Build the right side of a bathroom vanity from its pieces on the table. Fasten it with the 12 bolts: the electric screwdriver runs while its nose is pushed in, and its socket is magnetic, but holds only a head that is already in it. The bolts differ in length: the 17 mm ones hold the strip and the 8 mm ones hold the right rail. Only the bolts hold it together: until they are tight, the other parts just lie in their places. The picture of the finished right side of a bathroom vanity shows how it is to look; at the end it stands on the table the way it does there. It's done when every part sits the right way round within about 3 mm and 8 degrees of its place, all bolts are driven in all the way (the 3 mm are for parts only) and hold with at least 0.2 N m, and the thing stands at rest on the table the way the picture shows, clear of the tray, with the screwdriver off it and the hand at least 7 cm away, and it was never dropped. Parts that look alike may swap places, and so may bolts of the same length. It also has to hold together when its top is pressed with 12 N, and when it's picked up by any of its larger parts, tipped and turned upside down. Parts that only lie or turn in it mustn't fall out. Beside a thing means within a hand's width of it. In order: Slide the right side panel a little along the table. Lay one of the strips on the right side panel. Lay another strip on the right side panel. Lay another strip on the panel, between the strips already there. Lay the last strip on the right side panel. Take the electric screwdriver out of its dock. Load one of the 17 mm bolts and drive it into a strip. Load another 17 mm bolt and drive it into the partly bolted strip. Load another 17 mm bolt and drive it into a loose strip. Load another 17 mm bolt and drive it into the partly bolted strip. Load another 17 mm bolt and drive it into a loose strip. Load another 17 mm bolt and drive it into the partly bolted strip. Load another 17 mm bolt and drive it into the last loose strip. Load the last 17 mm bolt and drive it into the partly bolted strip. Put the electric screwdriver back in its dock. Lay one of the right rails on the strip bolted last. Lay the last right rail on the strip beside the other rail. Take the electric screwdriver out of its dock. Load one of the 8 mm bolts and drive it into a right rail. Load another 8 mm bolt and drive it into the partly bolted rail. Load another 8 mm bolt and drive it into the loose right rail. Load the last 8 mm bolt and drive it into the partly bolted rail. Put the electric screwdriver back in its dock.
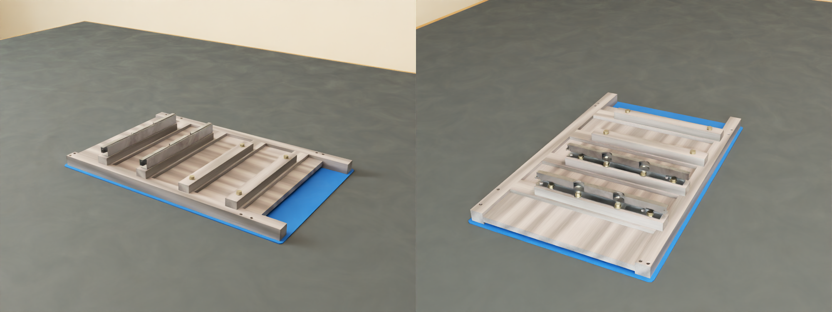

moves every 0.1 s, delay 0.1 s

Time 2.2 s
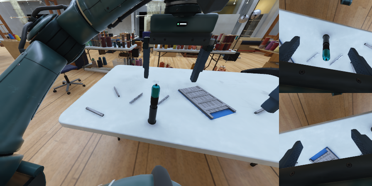C536 R582537282500600500402500519110e619497218 L519530306500600500402500519110e453508313 E511536

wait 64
E488507
E469518
E455526
E459524
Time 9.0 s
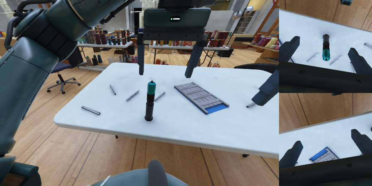C538 R578536287500600500401500513110e619496226 L514529308500600500401500512110e447507310 E507538

hold
hold
hold
hold
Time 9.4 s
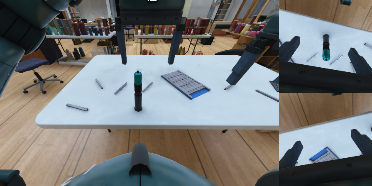C542 R571535297500600500400500501110e619495240 L505527310500600500400500501110e438506304 E500542

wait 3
R500498500 L500498500
R500491500e500491500 L500491500e500491500
R500482500e500482500 L500482500e500482500
R500477500e501475500 L500477500e499476501
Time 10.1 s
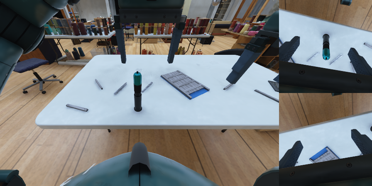C542 R571534297500600500400500501110e619496241 L505527310500600500400500501110e438507304 E500542

R500477500e501475500 L500476500e499476501
R500479500e501478500 L500479500e500478501
R500485500 L500485500
R500494500
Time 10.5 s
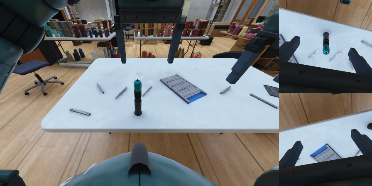C542 R571535297500600500400500501110e619496241 L505527310500600500400500501110e438507304 E500542

hold
hold
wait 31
R501500500
R502500499500501501500
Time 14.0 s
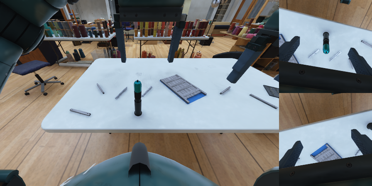C542 R571534297500600500400500501110e619494241 L505526310500600500400500501110e438506304 E500542

R505500499501502501500
R507501498501504502500e504505492
R509501497501505502500
R511501496501506503500e507508488
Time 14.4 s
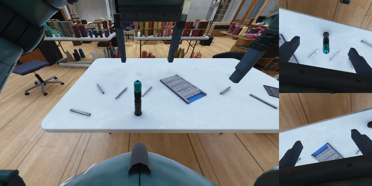C542 R573534296498600501400498504110e620496239 L505526310500600500400500501110e438505304 E500542

R513502496501506504500
R514504495501507505500e509514486
R515506495501507505500e509516485
R514506495501507506500e510519485
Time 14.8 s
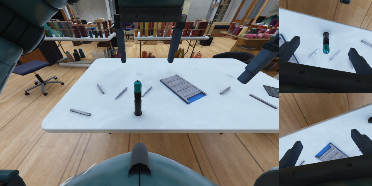C542 R578535295493600503401492513110e623501234 L505527310500600500400500501110e438506304 E500542

R512508495501507507500e511523488
R511510495501507507500e511525489
R509512495500506508500e511527491
R505513497500505508500e510529495
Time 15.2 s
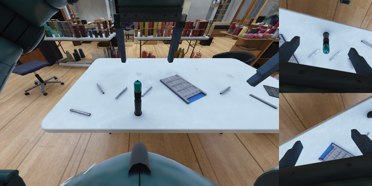C542 R583538292483598506404482523110e628511228 L505526310500600500400500501110e438506304 E500542

R502514499500503508500e509531499
R498514500499502509500
R494514501499500509500
R490514502499499508500e506529512
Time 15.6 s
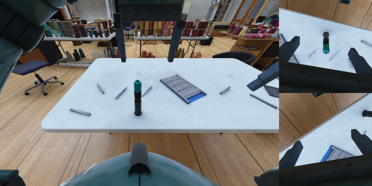C542 R584544292471595507409470528110e632524228 L505526310500600500400500501110e438505304 E500542

R486514504499497506500e504528517
R482512505499495505500
R479511505498494504500e501523526
R477508506499493503500e499518529
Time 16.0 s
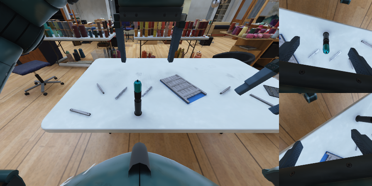C542 R579549293461592504411461525110e634535234 L505526310500600500400500501110e438505304 E500542

R475507506499492501500e497512531 Le499499499
R474506505500492499500e495507531
R471501504500491497500e493502537
R471499504500490495500e491493537 Le501499499
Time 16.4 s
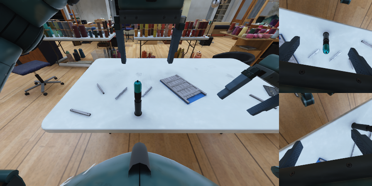C542 R569554295459591499410460517110e633542246 L505527310500600500400500501110e438505304 E500542

R475503502500491494500e491491530
R479500501501492493500e490489529 Le502503498
R480499500502492492500e489484526
R484501499502494491500e489485523
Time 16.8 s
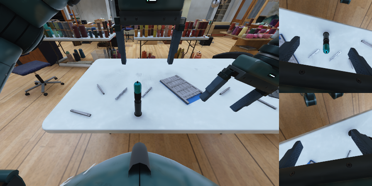C542 R558554296469595494405469503110e628537263 L505527310500600500400500501110e438506303 E500542

R486499500502494491500e489481521
R488501500502495491500e490480517
R491502499503496491500e490481514
R493500499503497491500e490482511
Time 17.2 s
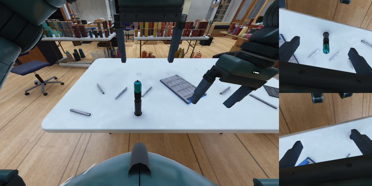C542 R552554296481598495402481495110e625531270 L505527310500600500400500501110e438505304 E500542

R495500500503497492500e491483509
R497499500502498493500e492485507
R498499500502499494500
R498500499501499495500e494489504
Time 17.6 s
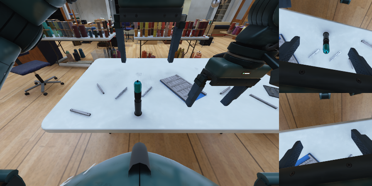C542 R550554296493600498401493490110e621524274 L505527310500600500400500501110e438505304 E500542

R499500500501499496500
hold
R500500500501500499500
hold
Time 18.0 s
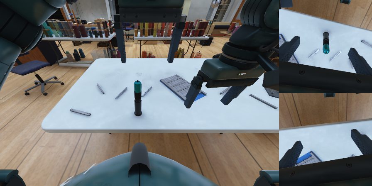C542 R550554296499600500401499489110e619521275 L505527310500600500400500501110e438505304 E500542

hold
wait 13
B504500500
B514500500
B528500500
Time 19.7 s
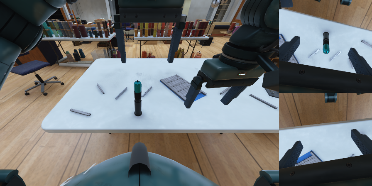C542 R550554296500600500401500489110e619521276 L505527310500600501400500501110e438505304 E500542

B543500500
R500501502499500500500 B554500500
B560500500
B561500500
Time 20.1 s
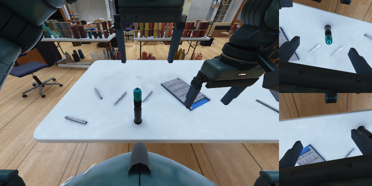C542 R550554296500600500401500489110e619521276 L505527310500600501400500501110e438505304 E500542

B558500500
B551500500
B539500500
B525500500
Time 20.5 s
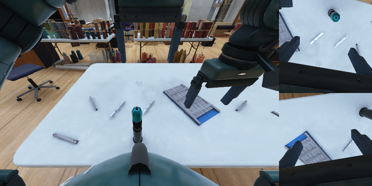C542 R550554296500600499401500489110e619521275 L505527310500600500400500501110e438505303 E500542

B511500500
hold
hold
hold
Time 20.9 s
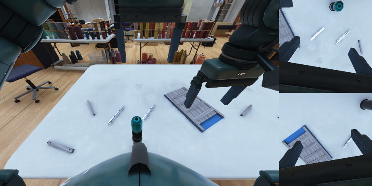C542 R550554296500600499401500489110e619521275 L505527310500600500400500501110e438505303 E500542

hold
hold
hold
hold
hold
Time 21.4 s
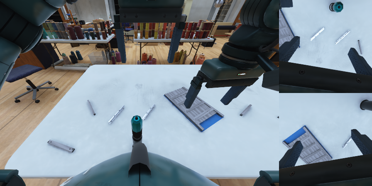C542 R550554296500600500401500489110e619521275 L505527310500600500400500501110e438505304 E500542

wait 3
R502502502500502500460
R507509510500507500460
R513517518500513500460
R519524526500519500500
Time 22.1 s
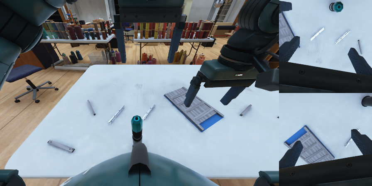C542 R552557299500600499400500496110e620522275 L505527310500600500400500501110e438505304 E500542

R522528531500523500460
R524531533501524500460
R524532533501524499460
R524532532501524499460
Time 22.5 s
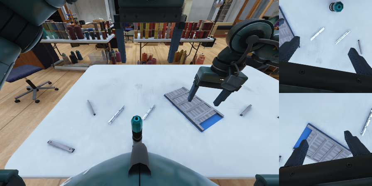C542 R561569311499600499404500528077e623529272 L505527310500600500400500501110e438505304 E500542

R523532533500524500468
R523531533501524500500e500508501
R523532533501524499500
R522532533501524499500
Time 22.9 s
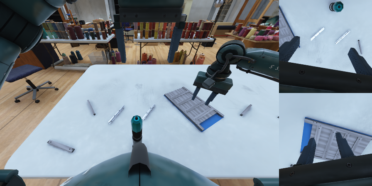C542 R571582325500600499420500560041e624533272 L505526310500600500400500501110e438505304 E500542

R522533532501523500500
R522534531501523500500
R520533528501521500500
R514528522501515500500
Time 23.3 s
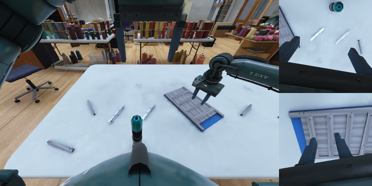C542 R580596338500600499444501583041e622538275 L505526310500600500400500501110e438505304 E500542

R509521514501509500500
R503511506501504500500
hold
hold
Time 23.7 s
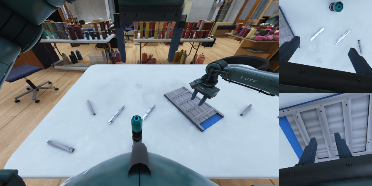C542 R584603343500600500454500589041e620541278 L505526310500600500400500501110e438505303 E500542

hold
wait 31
R500500500500501500492
R501505501
R502512501
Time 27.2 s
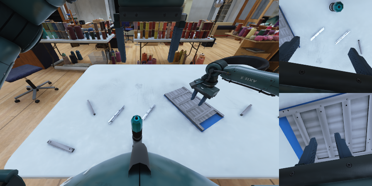C542 R584603343500600500455500589037e620541278 L505526310500600500400500501110e438505303 E500542

R502521500
R501526500e498505503
R500525500
R500519501
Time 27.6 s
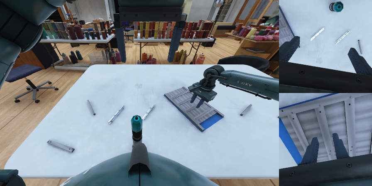C542 R584611343500600500455500589033e620543278 L505526310500600500400500501110e438505304 E500542

R500512500
R500506500
R500503500
hold
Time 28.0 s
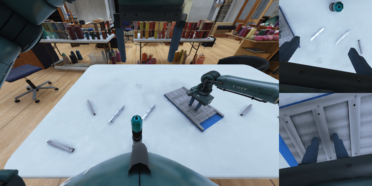C542 R584617343500600500455500589033e619544279 L505526310500600500400500501110e438505303 E500542

hold
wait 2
R500500500500500500468
hold
hold
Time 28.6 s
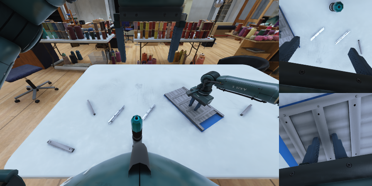C542 R584617343500600500455500589025e619545279 L505526310500600500400500501110e438505303 E500542

hold
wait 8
R500500498
R500500495
R500500490
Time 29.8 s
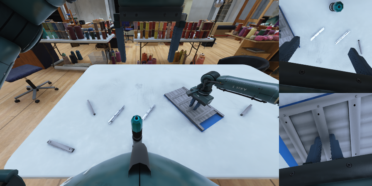C542 R584617343500600500455500589020e619545279 L505526310500600500400500501110e438505303 E500542

R500500485
R499500480
R499500478
R499500480
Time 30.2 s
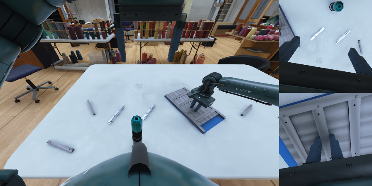C542 R584617340500600502455498589020e621544276 L505526310500600500400500501110e438505303 E500542

R500500482
R500500489
R500500496
R500500499
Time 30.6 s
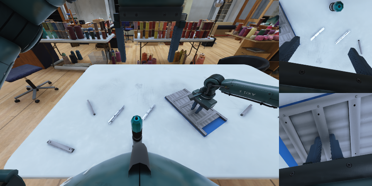C542 R584617337500600502455498589020e623544273 L505526310500600500400500501110e438505303 E500542

R500500499498500500500
hold
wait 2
R500500499499500500514
R500500499499500500513
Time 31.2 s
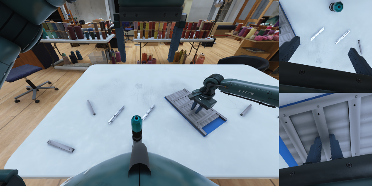C542 R584617337500600501455499589020e623544274 L505526310500600500400500501110e438505303 E500542

hold
hold
hold
R500498500
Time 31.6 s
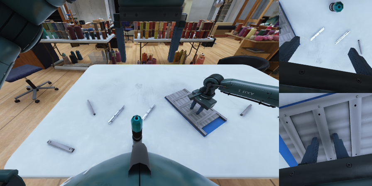C542 R584617337500600500455500589033e622544274 L505526310500600500400500501110e438505303 E500542

R500494500
R500486500
R500479500
R500473500
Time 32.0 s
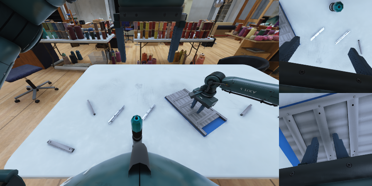C542 R584613337500600500455500589033e623544274 L505526310500600500400500501110e438505303 E500542

R500473501
R500483501
hold
hold
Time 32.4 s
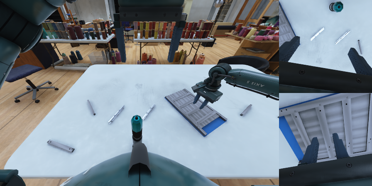C542 R584604337500600500455500589033e623541273 L505526310500600500400500501110e438505304 E500542

hold
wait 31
L499501500500500500474
L492508504500498500500e488497498
L484517510500496500500e476494495
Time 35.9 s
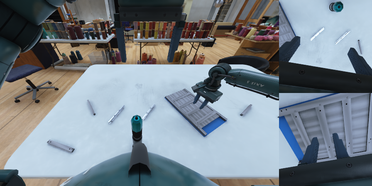C542 R584605337500600500455500589033e623541273 L505526310500600500400500501104e438505304 E500542

L475525515500493500500e466493492
L469532518500492500500e461494488
L466535519500491500500e461499489
L464536520500491500500
